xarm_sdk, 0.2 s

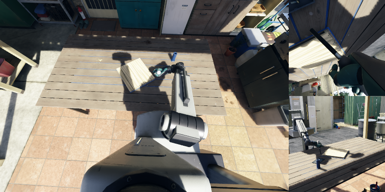R 552 114 157, 43 90 7, -61 35 -72, 0, tips 35 65 102, 18 32 74, 5 29 74, -8 26 68, -19 27 69. Base. Camera 10 173 884, 36 1 -93, 3 -100 0
arm.set_servo_cartesian([552.0, 113.6, 156.7, -84.0, 44.0, -21.2])
arm.set_gripper_position(0)
arm.move_thumb(35.4, 65.4, 102.2)
arm.move_index(18.3, 31.9, 74.4)
arm.move_middle(5.1, 29.1, 73.9)
arm.move_ring(-8.3, 26.0, 68.3)
arm.move_little(-19.3, 27.4, 68.9)
base.move(0.0, 0.0, 0.0)

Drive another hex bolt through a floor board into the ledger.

arm.set_servo_cartesian([553.2, 84.7, 142.6, -85.6, 35.9, -17.7])
arm.move_thumb(34.3, 68.2, 100.7)
arm.move_index(19.6, 31.8, 74.0)
arm.move_middle(5.2, 29.1, 73.8)
arm.move_ring(-8.6, 28.0, 55.3)
arm.move_little(-17.4, 28.2, 46.8)
base.move(0.1, 0.1, 0.0)
